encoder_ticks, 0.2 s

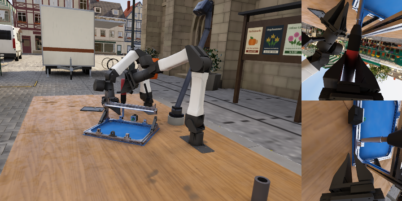R joints 11 9 121 41 57 36, 313 -134 48, 2 56 -83, 38 77 52, 13. L joints 66 -2 114 6 120 17, 308 -73 186, 77 -49 -41, 53 85 -3, 31. Camera 655 1112 408, -39 -90 -21, -92 39 5
2173,2147,3430,2520,2698,2457,13,2798,2028,3346,2118,3416,2240,31

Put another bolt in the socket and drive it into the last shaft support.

2173,2147,3430,2520,2698,2457,13,2798,2030,3346,2118,3416,2240,21
